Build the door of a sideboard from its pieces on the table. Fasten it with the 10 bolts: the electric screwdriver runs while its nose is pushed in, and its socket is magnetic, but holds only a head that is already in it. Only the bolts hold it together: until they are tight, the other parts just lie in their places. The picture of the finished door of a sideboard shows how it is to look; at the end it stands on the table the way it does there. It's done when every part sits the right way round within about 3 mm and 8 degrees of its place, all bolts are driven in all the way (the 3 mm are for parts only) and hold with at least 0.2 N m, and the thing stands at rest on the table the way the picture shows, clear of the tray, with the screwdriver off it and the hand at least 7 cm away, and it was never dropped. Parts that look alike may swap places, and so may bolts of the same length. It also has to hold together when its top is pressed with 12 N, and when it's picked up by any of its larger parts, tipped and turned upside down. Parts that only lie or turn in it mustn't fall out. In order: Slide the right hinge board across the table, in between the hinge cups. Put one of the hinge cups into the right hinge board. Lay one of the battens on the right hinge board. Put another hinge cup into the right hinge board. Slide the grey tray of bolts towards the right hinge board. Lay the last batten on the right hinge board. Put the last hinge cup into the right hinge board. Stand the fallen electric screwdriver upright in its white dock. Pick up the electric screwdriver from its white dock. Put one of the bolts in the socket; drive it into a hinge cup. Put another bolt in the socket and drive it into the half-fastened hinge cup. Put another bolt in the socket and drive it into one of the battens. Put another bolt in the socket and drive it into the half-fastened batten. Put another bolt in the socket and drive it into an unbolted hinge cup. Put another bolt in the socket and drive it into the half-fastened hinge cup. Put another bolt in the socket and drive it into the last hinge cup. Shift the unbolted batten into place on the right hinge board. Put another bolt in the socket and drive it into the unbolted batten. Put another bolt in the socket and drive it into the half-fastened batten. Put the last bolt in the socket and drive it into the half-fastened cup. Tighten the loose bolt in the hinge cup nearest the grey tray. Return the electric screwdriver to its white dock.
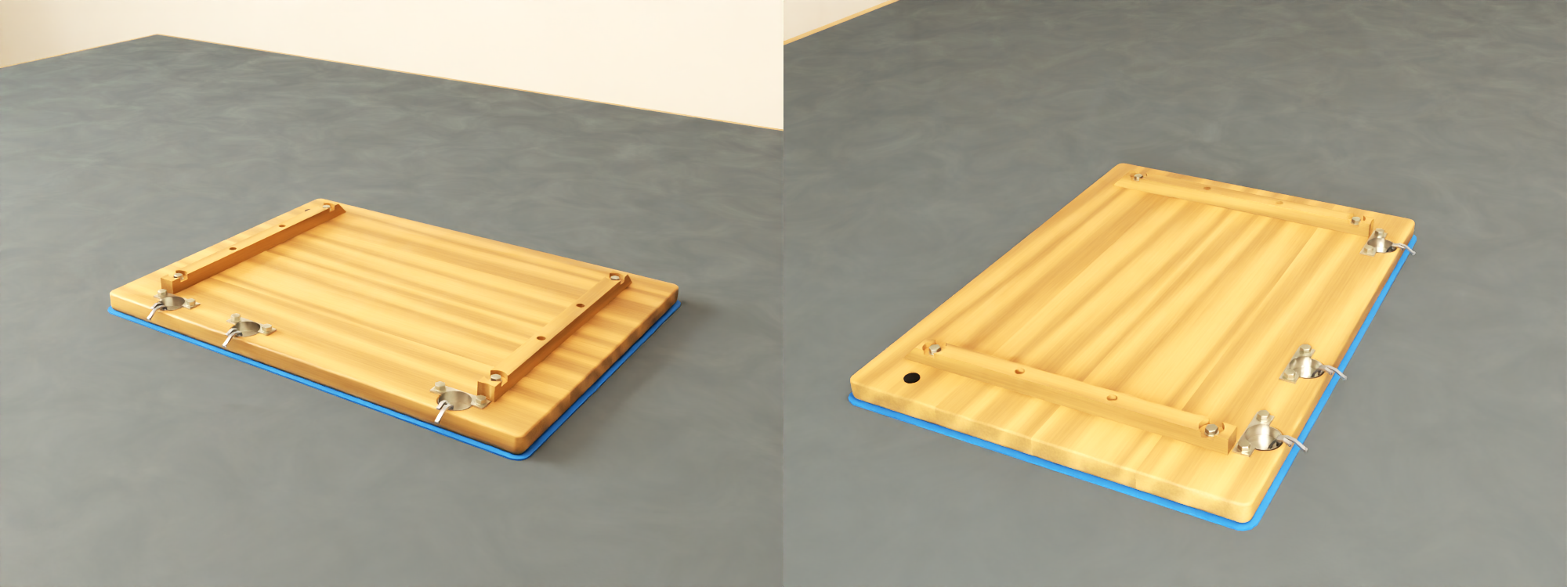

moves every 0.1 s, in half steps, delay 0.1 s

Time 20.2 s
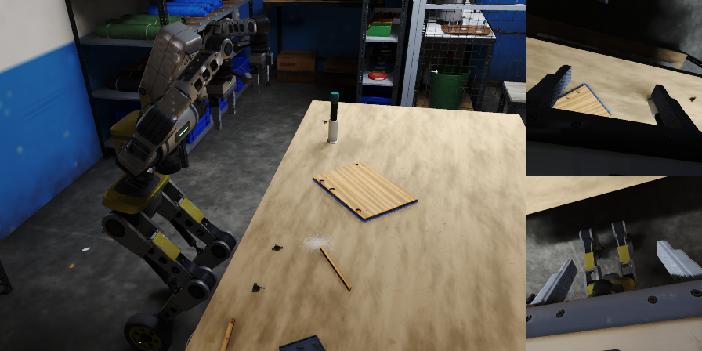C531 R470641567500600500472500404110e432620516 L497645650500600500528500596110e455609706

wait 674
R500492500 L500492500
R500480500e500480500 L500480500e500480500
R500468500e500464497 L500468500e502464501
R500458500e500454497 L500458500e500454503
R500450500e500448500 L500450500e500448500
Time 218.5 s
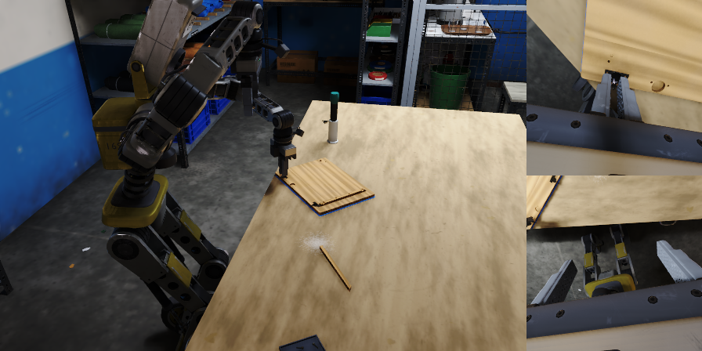C531 R493612520500600499487499401110e459585462 L515717617499600500545500411010e470653672

R518560425500522500500e477542448 L500470500
R516560427500522500500 L500474500
R518560428500522500500 L500480500
R521560425500522500500 L500488500
R519560426498522499500 L500494500
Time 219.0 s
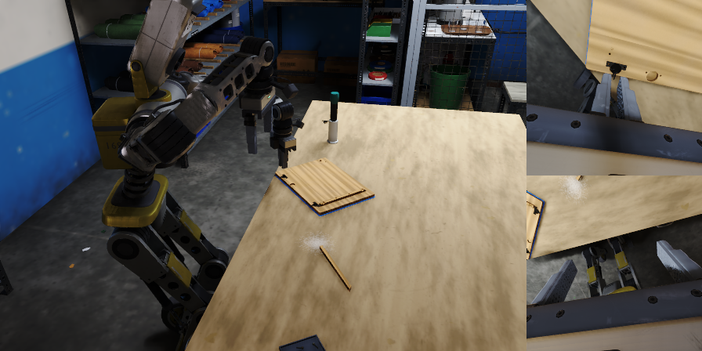C531 R498629500500600500466500406110e454598448 L515710617499600500545500411010e470650673

R518562428498522499500
R519562429500522500500e474538475
R519562429500520500500 L500500500
R518562431498520499500
R517564429497522500500
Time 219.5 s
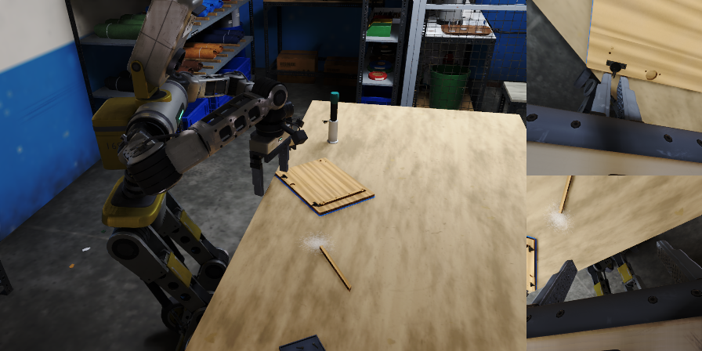C531 R504647478500600500446500416110e446612439 L515709617499600500545500411010e470649673

R517564429500522500500
R517566429500520500500
R519566429498520499500
R519566429498522499500
R518566431500522500500
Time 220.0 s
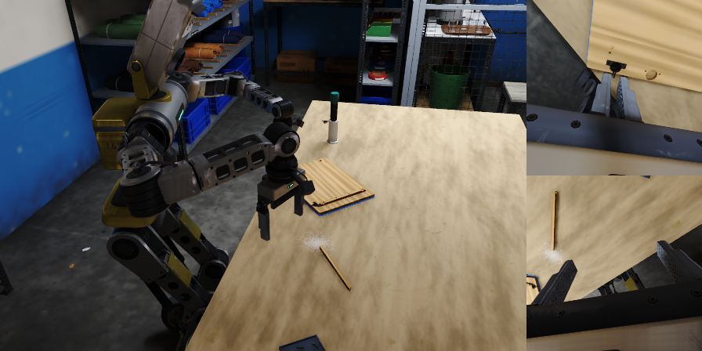C531 R509663461500600500432500427110e442619436 L515709617499600500545500411010e470649673

R517564432500520500500
R516564434498520499500
R517566435498520499500
R517568435498520499500
R518568434500520500500
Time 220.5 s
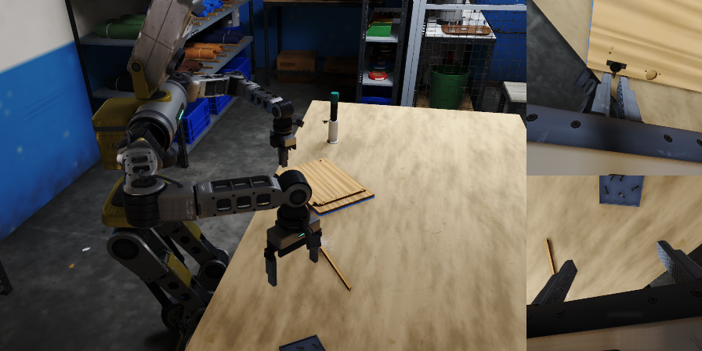C531 R514682442500600500419500442110e442624435 L515709617499600500545500411010e470649673

R518568434500520500500
R517566435500520497500
R514564438498518499500e535510512
R513558445498516499500
R514548457498514499500
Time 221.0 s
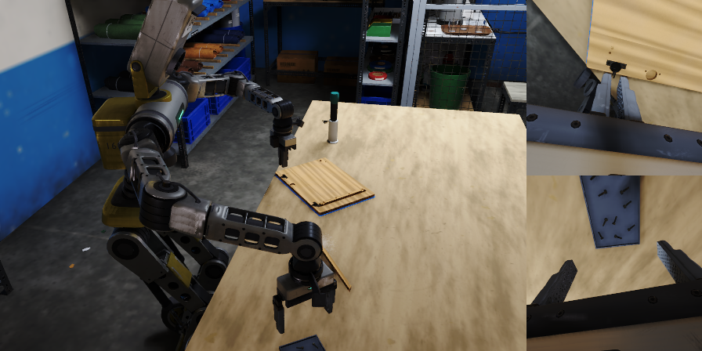C531 R519700424499600500409499458110e450628437 L515709617499600500545500411010e470649673

R511538467500510500500
R508526475501506498500
R505516483498504499500
R502508491498504499500
R501502498
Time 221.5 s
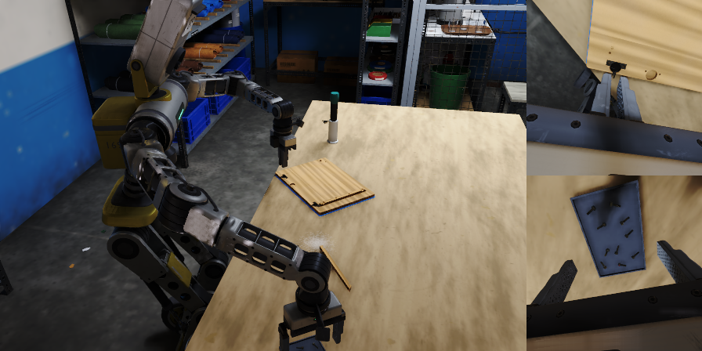C531 R521710415500600500406500466110e458632441 L515709617499600500545500411010e470649673

R502500501500500500500
hold
hold
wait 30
R498504499
R498512499
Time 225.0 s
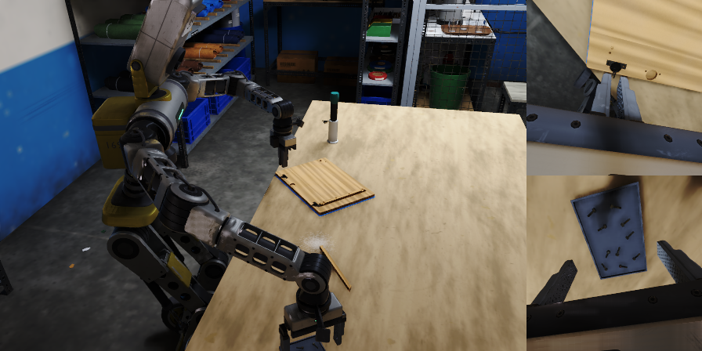C531 R522710415500600500406500467110e458632441 L515709617499600500545500411010e470649673

R498526499
R500540500
R500546500
R498540499
R498530499
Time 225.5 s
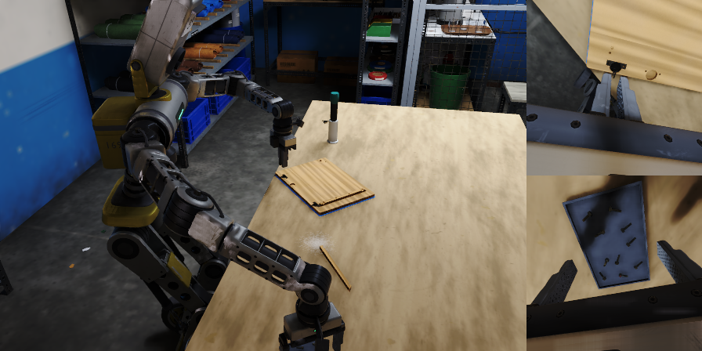C531 R521718415500600500406500467110e460636442 L515709617499600500545500411010e470649673

R498522499
R500514497
R500506500
hold
hold
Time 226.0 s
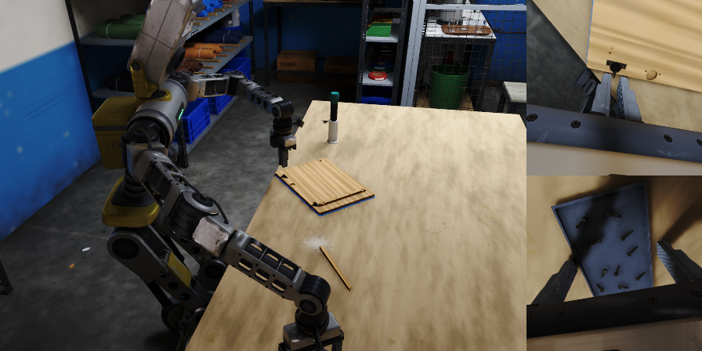C531 R521724415500600500406500467110e461639444 L515709617499600500545500411010e470649673

R500500500500500500492
hold
hold
hold
R500502500500500500482
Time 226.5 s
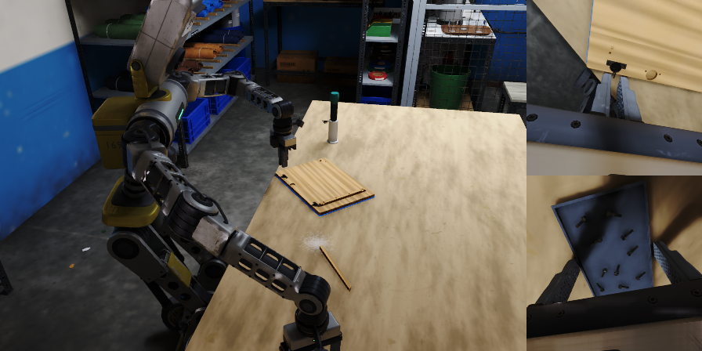C531 R521724415500600500406500467102e461639444 L515709617499600500545500411010e470649673

hold
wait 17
R500500500
hold
R499498502
R499494507500498500500
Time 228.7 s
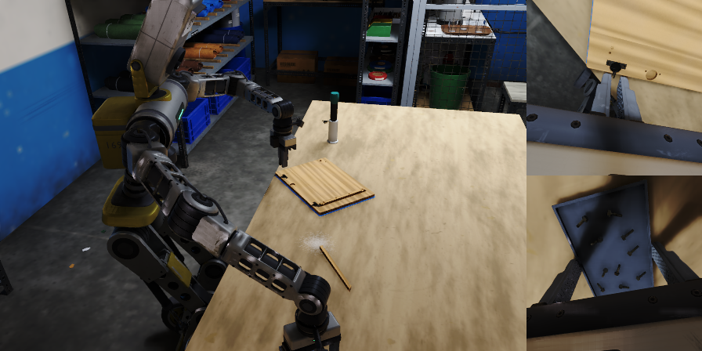C531 R521724415500600500406500467096e461639444 L515709617499600500545500411010e470649673

R497492516500496500500
R497490524500494500500
R497488534500492500500
R497486543500490500500
R495486551500488500500
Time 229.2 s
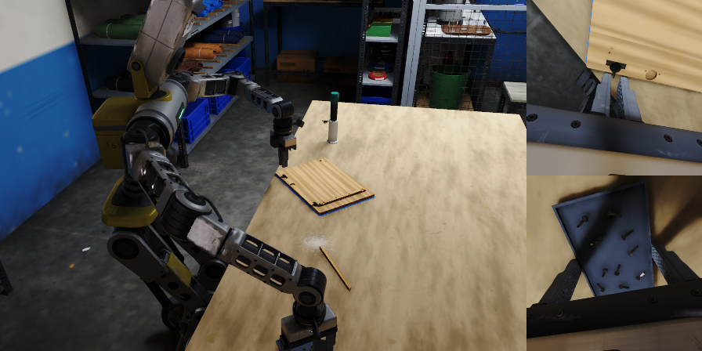C531 R520723421500600500407500462096e458637442 L515709616499600500545500411010e470649673

R494482559501486498500
R493486566501484498500
R492490573502482501500
R492494576502480501500
R492492576500482500500
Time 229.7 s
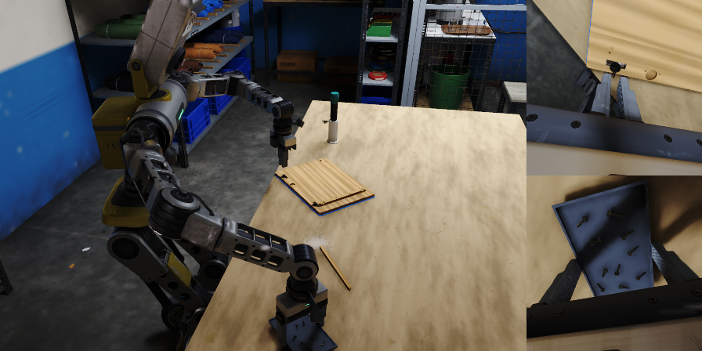C531 R517721438499600500414499448096e453633439 L515709617499600500545500411010e470649673

R492492576500482500500
R491494574501482498500
R489496576501482498500
R489494576500482500500
R491494577502480501500
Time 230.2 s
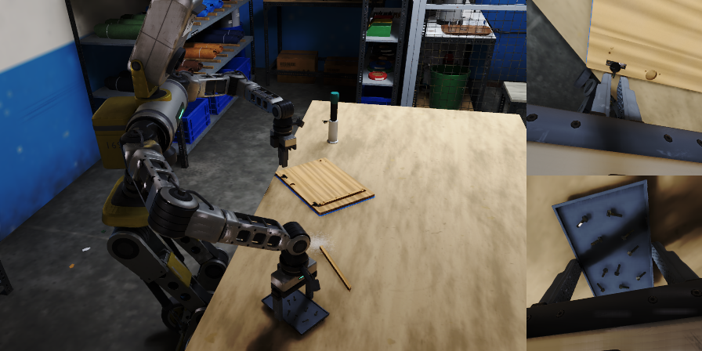C531 R514721459500600500425500434096e453633439 L515709617499600500545500411010e470649673

R491494577502480501500
R489494576500482500500e526494512
R489494576500482500500
R489494576500482500500
R489494576500482500500
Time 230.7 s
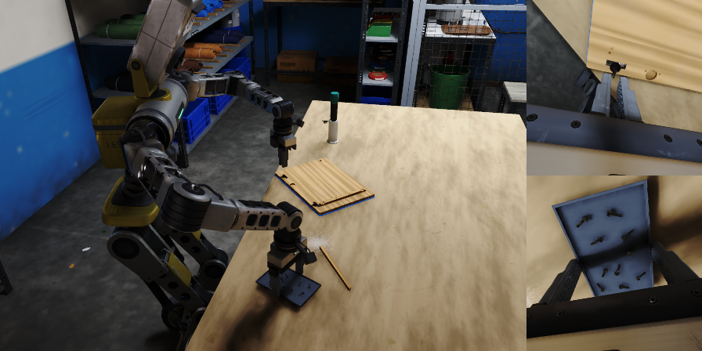C531 R511721479500600500438500422096e459632442 L515709617499600500545500411010e470649673

R489494576500480500500
R488494574502480501500e539496526
R488496574502482501500
R489496576501482498500
R489496576501482498500
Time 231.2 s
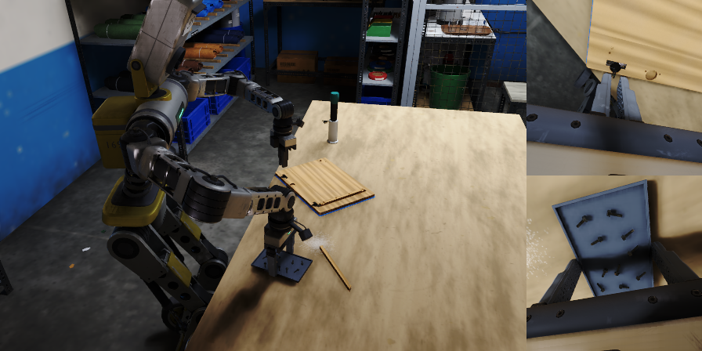C531 R508722500500600500453500412096e469632448 L515709617499600500545500411010e470649673

R489494573500482500500
R490494566500484500500e539498540
R491498559500486500500
R495498549500488500500
R497498540500490500500
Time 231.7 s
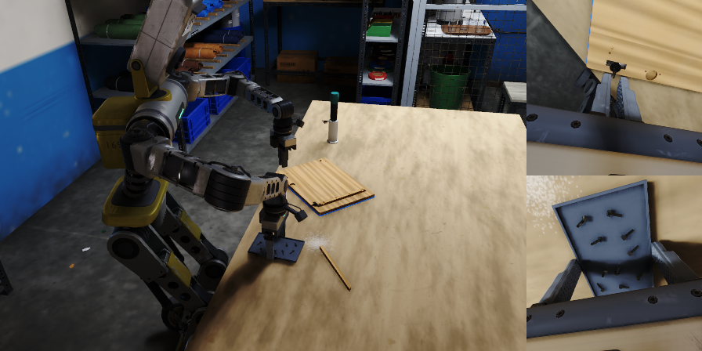C531 R505722518500600500467500406096e479633459 L515709617499600500545500411010e470649673

R496500531500492500500
R497500524501494498500
R498500514
R499498507500498500500
R499498502
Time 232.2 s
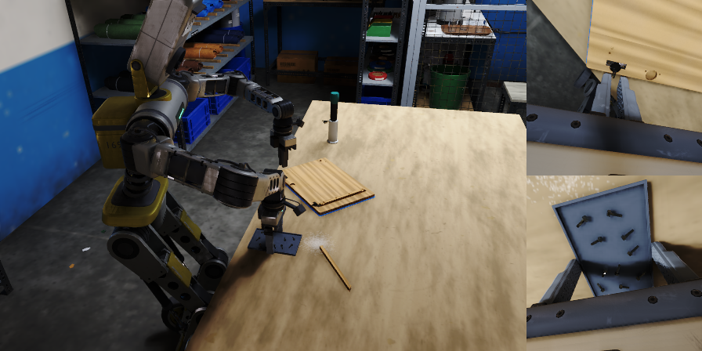C531 R504724525500600500472500404096e483635464 L515709617499600500545500411010e470649673

R500496500
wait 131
R500498500
hold
R500500500
R500502500
hold
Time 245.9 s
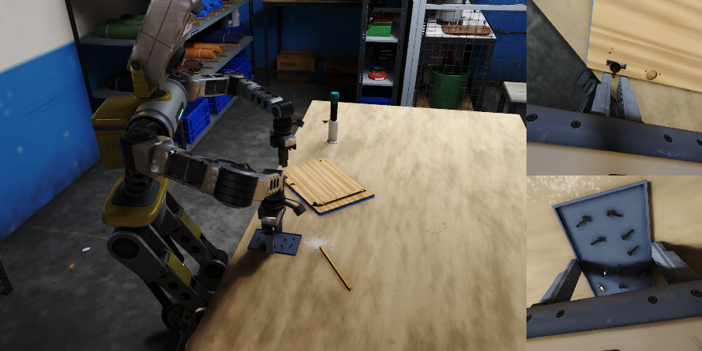C531 R504724525500600500472500404096e483635464 L515709617499600500545500411010e470649673

hold
hold
hold
hold
hold
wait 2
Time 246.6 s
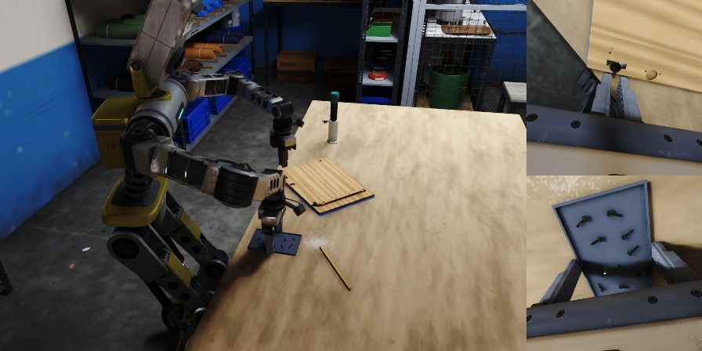C531 R504724525500600500472500404096e483635464 L515709617499600500545500411010e470649673

hold
hold
hold
hold
hold
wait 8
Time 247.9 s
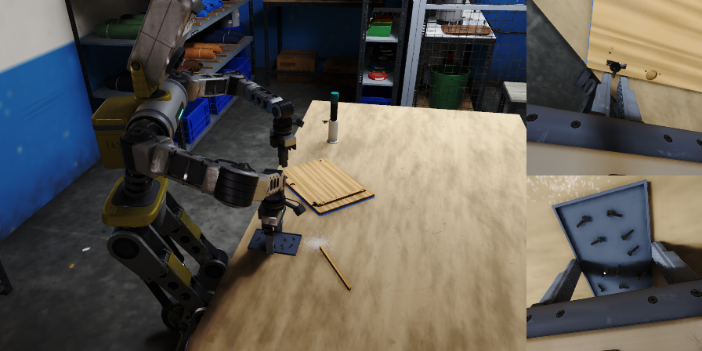C531 R504724525500600500472500404096e483635464 L515709617499600500545500411010e470649673

hold
hold
hold
hold
hold
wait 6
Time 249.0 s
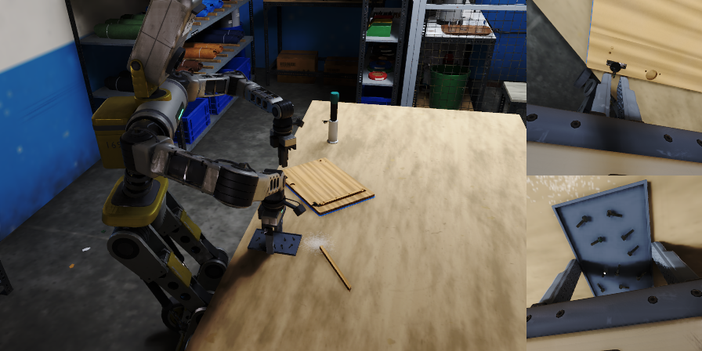C531 R504724525500600500472500404096e483635464 L515709617499600500545500411010e470649673

hold
hold
hold
hold
hold
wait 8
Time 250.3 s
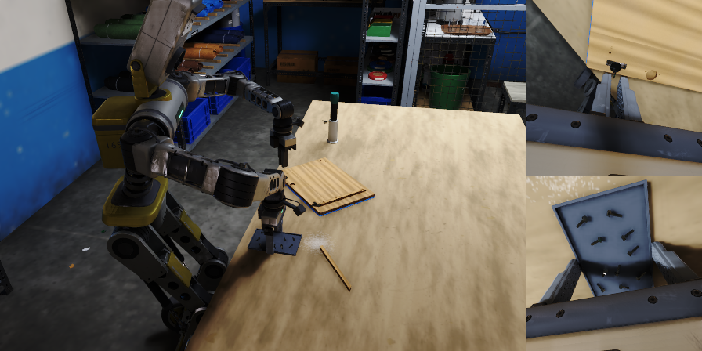C531 R504724525500600500472500404096e483635464 L515709617499600500545500411010e470649673

hold
R500500500
R500496500
R500494500
hold
hold
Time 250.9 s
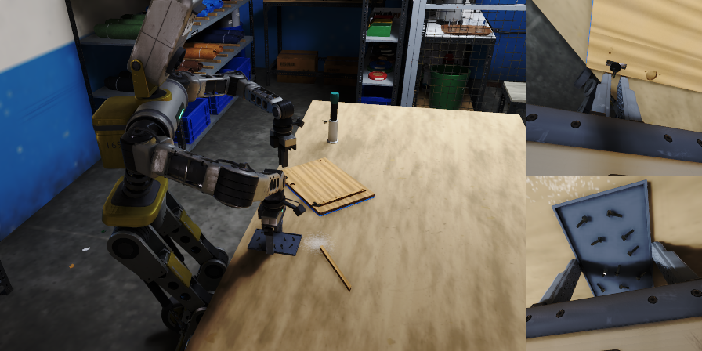C531 R504724525500600500472500404096e483635464 L515709617499600500545500411010e470649673

hold
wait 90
R500500500500500500514
hold
hold
hold
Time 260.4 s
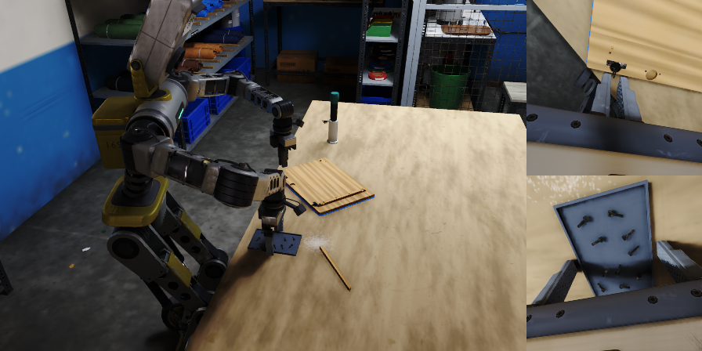C531 R505724525500600500472500404110e483635464 L515709617499600500545500411010e470649673

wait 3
R499498502
R499496502
R500490500
R500482500
R500472500
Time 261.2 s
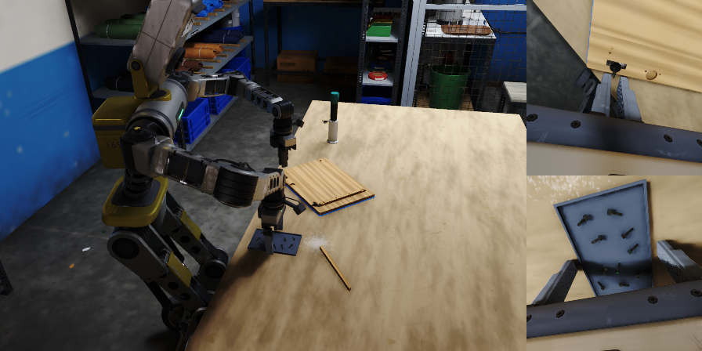C531 R504722525500600500472500404110e483634464 L515709617499600500545500411010e470649673

R504466498500502500500
R509460492500506500500
R516454485500510500495e489470488
R527456473500516500500
R536460462500522500494
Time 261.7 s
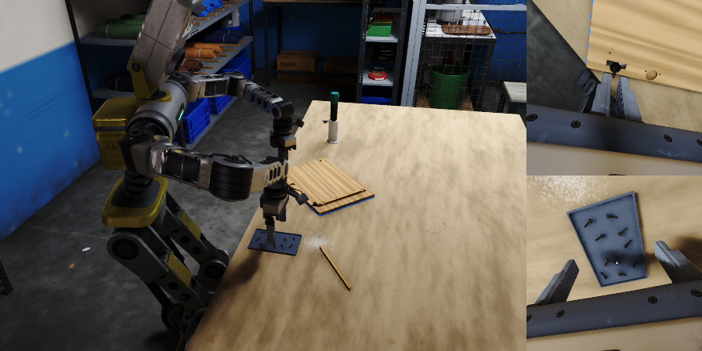C531 R507712522500600500467500406105e481629462 L515709617499600500545500411010e470650673

R545468452500528500500
R556478443499534502493
R564488436500538500500
R565496432500540500494
R565502432500542500500
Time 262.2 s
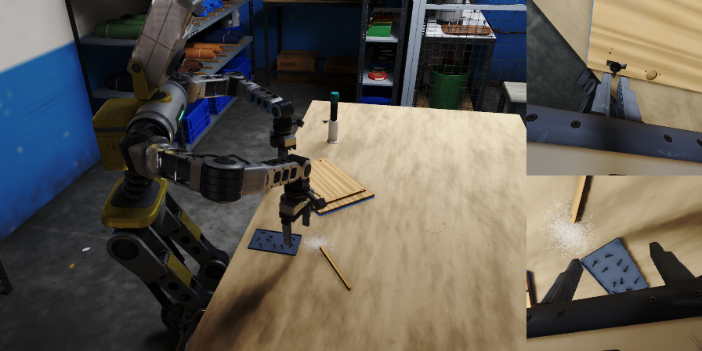C531 R522705508500600500440500420086e477626457 L515709617499600500545500411010e470650673

R565508432500542500494
R565514432500540500500
R565518435498538499494e517510517
R561520439498536499500
R555520447498532499496
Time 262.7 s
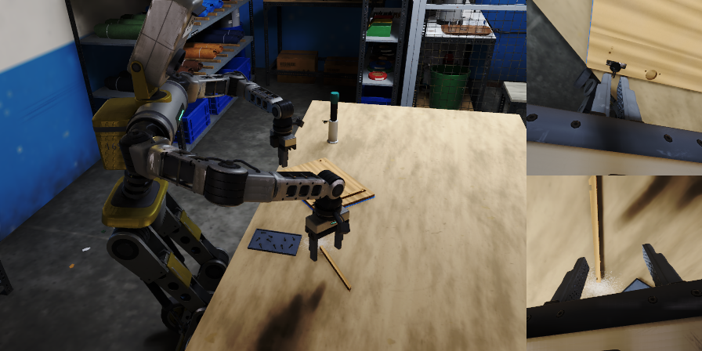C531 R540708490500600500414500449074e479629458 L515709617499600500545500411010e470650673

R544520456498526499500
R535516467498522499500
R523512477501516498500
R515508486501508498500
R507504492
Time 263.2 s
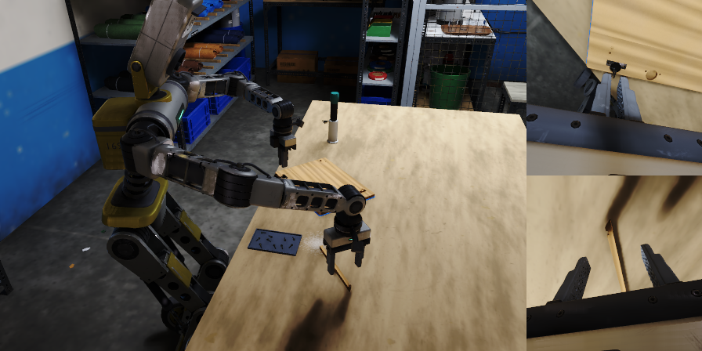C531 R550713480500600501405500468070e483634464 L515709617499600500545500411010e470650673

hold
hold
hold
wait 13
R500502500500502500492
R500506500
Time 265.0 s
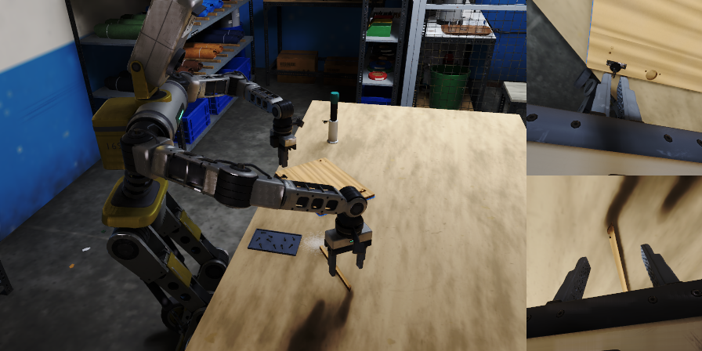C531 R550713479500600501405500468070e483635464 L515709617499600500545500411010e470650673

R500512500500500500479
R500520500
R500528500497500500483
R500530500
R500528500500502500500
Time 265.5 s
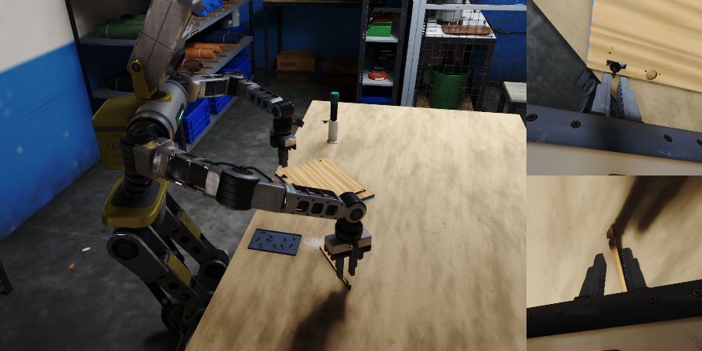C531 R550718479500600499405500469024e484637466 L515709617499600500545500411010e470650673

R498524499
R500518500500500500492
R500514500
R500508500
hold
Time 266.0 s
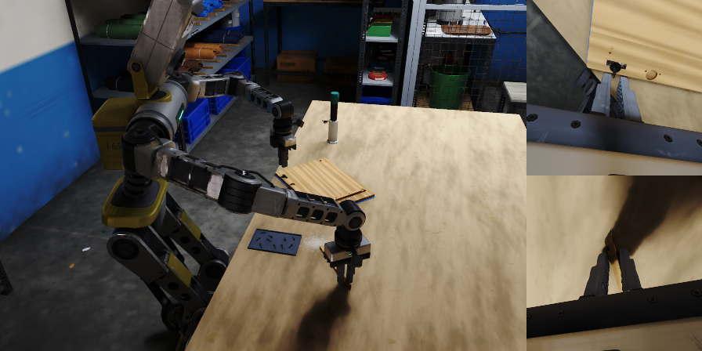C531 R550724479500600500405500469016e485641467 L515709617499600500545500411010e470650673

R502500501500500500491
hold
hold
R500500500500500500495
R500500500500500500495
R500500500500500500495
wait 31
R500498500 L500498497499502502500
R500494500 L501496493494504500500
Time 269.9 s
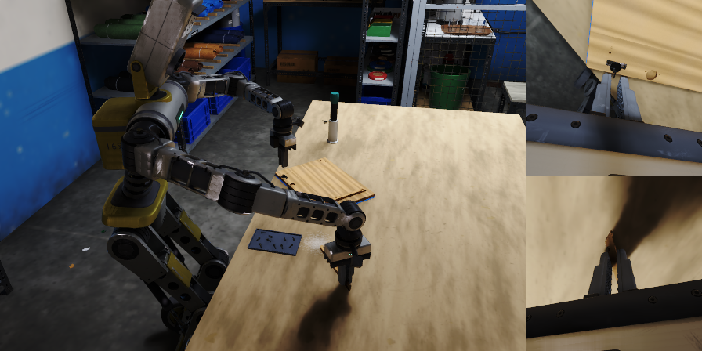C531 R550724480500600500405500469009e485641467 L515709616499600499545500411010e471650673

R498486499 L500492484490506499505
R500476500 L500488476483510498500
R499470504501498498500 L502482464476516497506
R497466513503496500500 L503478454469520496500
R495464524506490500500 L501472445461522495507
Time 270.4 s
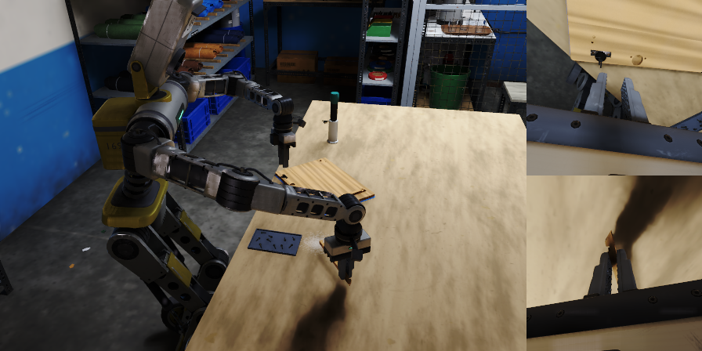C531 R550718480500600500405500468009e484638466 L515705610500599484536485408021e469650674

R494466540511484499500 L502468440457524494500
R491470556514480499500 L502466438457526491507
R486478570515476498500 L502466438455526490500
R483484583518470495500 L500468442458522490509
R482486593522466493500e498496499 L501474448464518490500
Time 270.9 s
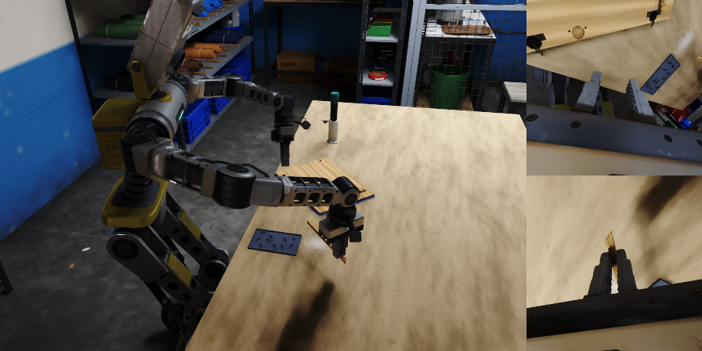C531 R547710495501599512413506452009e482634463 L516697593499585447512447416044e467652675

R482490596522466493500 L500482455471514491500
R481492598524466491500 L499492462478510492500
R481494598524466491500 L497500470486506495500
R482490596523466489500 L499502480491504498500
R481488595523466486500 L501504487
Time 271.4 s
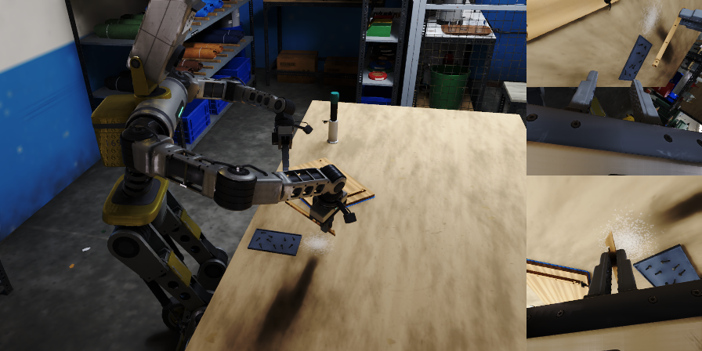C531 R542707521501594533434525430009e483636464 L516693583498571430499430429044e467655673

R481488595522468484500 L501504493
R482488596522468484500e511512515 L500504497
R481490598523468483500 Le503504503
R481488595521470482500
R481486595521472479500
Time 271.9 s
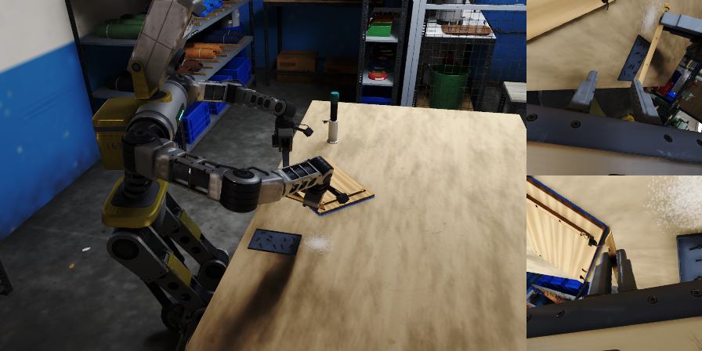C531 R536704548502585553463549421009e485640468 L516694581498571430498429429044e468658672

R480492592521472479500 L498502499
R484492585520476480500
R488492572517480483500
R490492557513484485500
R491492543511488488500
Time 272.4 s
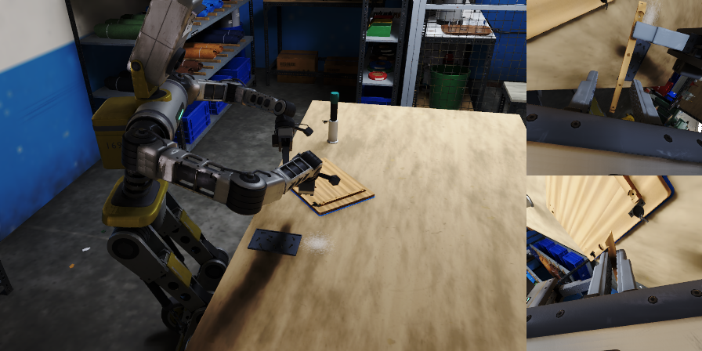C531 R531701570502574567491567427009e488646475 L516694581498571430498430429044e468657672

R492496530507492492500
R497498516504496495500
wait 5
R500500500
hold
hold
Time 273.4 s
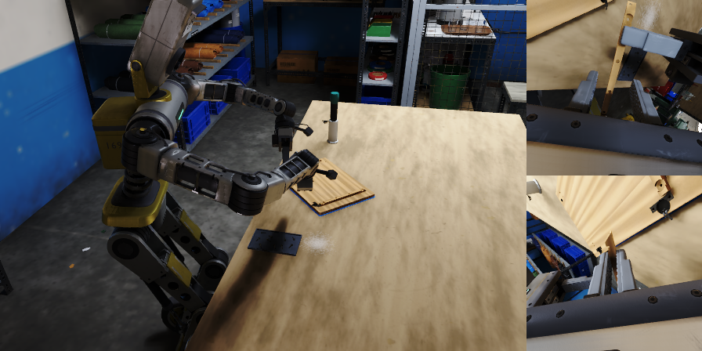C531 R530701576502571571498571429009e488649478 L516694581498571430498430429044e468657672

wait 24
L500500500500500500493
L500504497
L499508492498500499485
L499514483498498499500
L500520479500498497495
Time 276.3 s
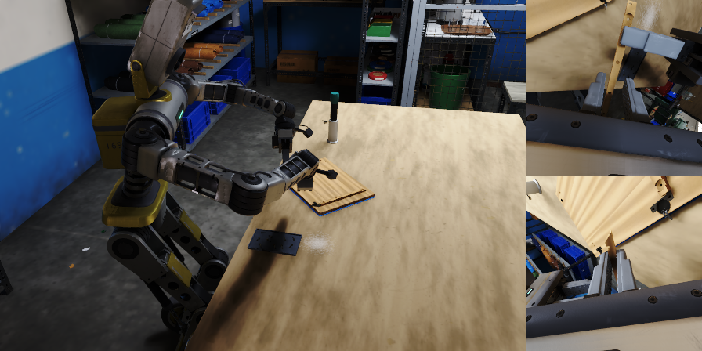C531 R530701576502571571498571429009e488649478 L516695580498571429498429429025e468658672

L499520480
L499518483
L501512487
L501508493
L501504496
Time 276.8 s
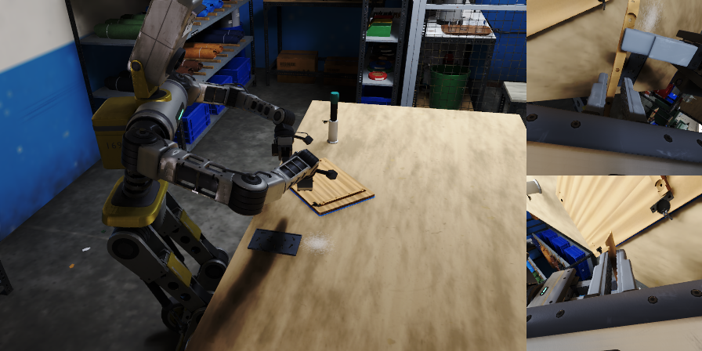C531 R530701576502571571498571429009e488649478 L516700575500571429498429429020e469660669

L500502497
hold
L500500500500500500488
hold
L500500500500500500496
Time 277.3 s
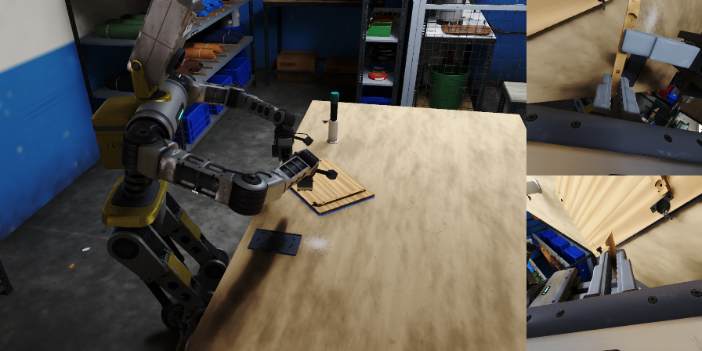C531 R530701576502571571498571429009e488649478 L516700575500571429498429429010e470661669

hold
L499500502500500500495
hold
L500500500
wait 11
R500500500500500500517
hold
hold
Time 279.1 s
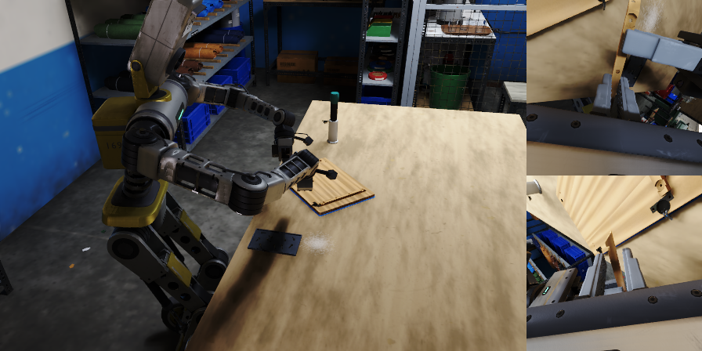C531 R530701576502571571498571429026e488649478 L516700575500571429498429429009e470661669

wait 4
R500498497
R498492493
R499486486
R500480482
R500476476
